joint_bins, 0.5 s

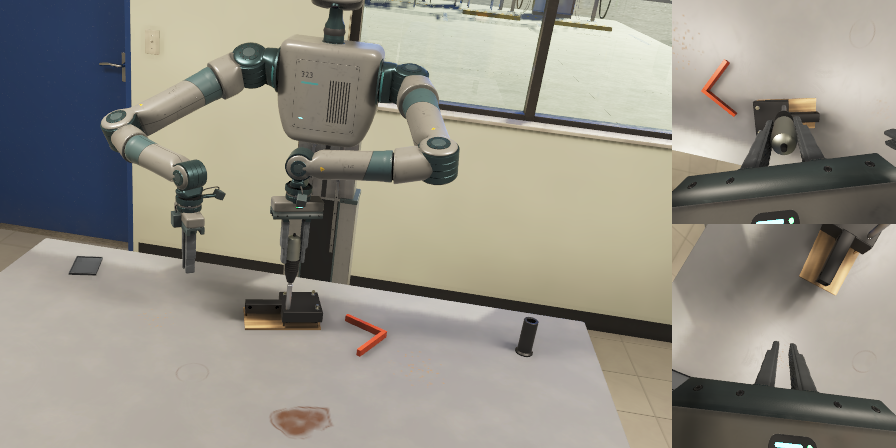R joints 53 48 -72 108 -115 88 -67, 537 -270 147, 0 1 -100, 83 56 0, 19. L joints 78 18 -96 105 76 -84 113, 522 7 212, 0 -1 -100, 41 -91 1, 37. Torso joints 854. Camera 2166 275 1020, -92 -9 -39, -14 99 10

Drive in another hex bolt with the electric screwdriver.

128 128 128 129 128 129 129 36 136 131 131 136 136 124 131 20 127
